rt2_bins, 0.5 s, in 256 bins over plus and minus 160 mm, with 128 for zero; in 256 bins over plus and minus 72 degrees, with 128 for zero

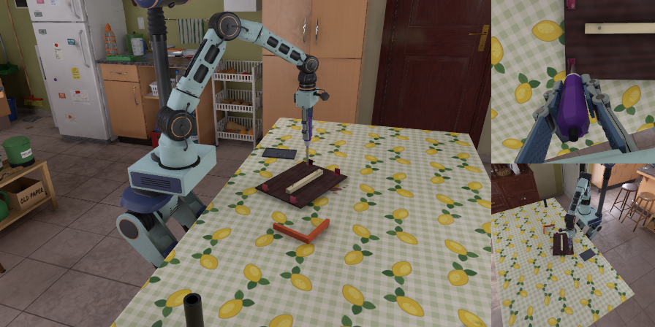R 420 367 158, 4 3 -100, -16 -99 -3, 28. Base. Camera 677 -1083 726, -31 85 -43, 94 33 -3

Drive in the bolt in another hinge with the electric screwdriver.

0 128 128 127 128 128 128 252 128 128 128
